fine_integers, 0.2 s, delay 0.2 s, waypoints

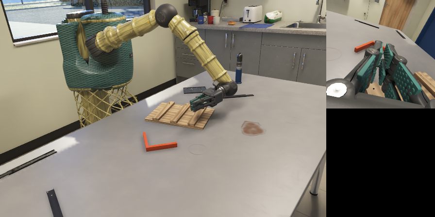R 710 -621 873, -66 -74 -11, -74 67 0, 6. Base. Camera 831 -1717 1374, -22 88 -42, 98 21 -6
70973,-62100,87267,7011,-15675,6269,619,0,0,0

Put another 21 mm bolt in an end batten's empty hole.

70780,-62076,86575,7021,-15674,6263,0,9,1,5
